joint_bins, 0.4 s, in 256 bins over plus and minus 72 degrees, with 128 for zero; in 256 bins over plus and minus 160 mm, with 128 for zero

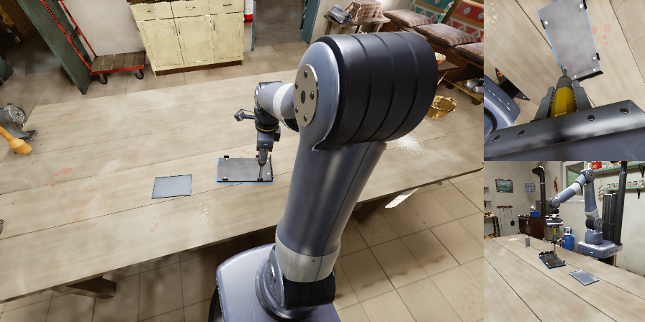R joints 8 20 99 1 61 101, 433 -47 165, 0 1 -100, 94 -33 0, 31. Torso joints 430. Base. Camera 14 134 689, 60 -16 -78, -25 -97 0

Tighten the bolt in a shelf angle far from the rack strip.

127 127 126 128 131 129 1 128 128 128 128
